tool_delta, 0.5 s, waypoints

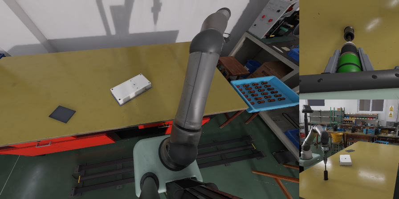R 367 416 635, 0 100 0, -57 0 -82, 37. Base. Camera 643, 0 83 55, 100 0 0

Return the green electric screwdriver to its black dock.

R499500560500500497464 B500500500
